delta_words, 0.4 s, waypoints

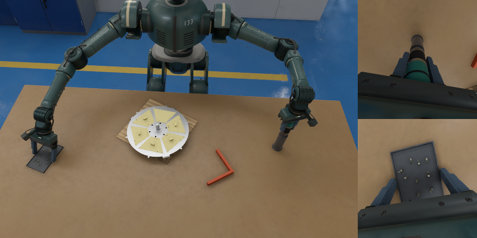R -614 1158 675, -19 88 -43, -92 0 39, 96. L 464 1014 726, 0 100 -1, -96 0 -28, 36. Base. Camera 1173, 0 80 61, 100 0 0

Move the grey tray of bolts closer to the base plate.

R right 1 up 6 near 1 close 10 L right 1 up 8 tipaway 0 close 14 B500500500
